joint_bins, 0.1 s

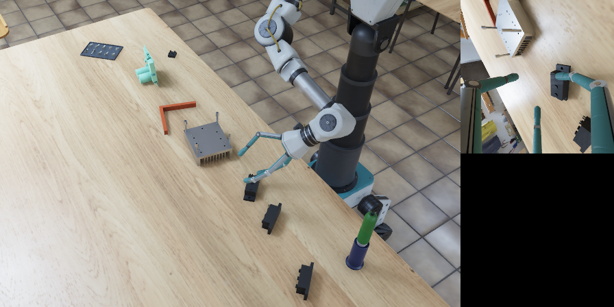R joints 45 -7 -102 76 10 -107 -11, 516 107 79, 60 -43 -67, -4 83 -56, 88, tips 0 -50 200, 44 24 199, -43 25 199. Torso joints 483. Base. Camera 1092 882 1141, -38 -58 -72, -84 54 1

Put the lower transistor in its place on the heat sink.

125 131 138 133 129 129 143 128 128 128 128 128 128 128 128 128 128 128 128 128 128
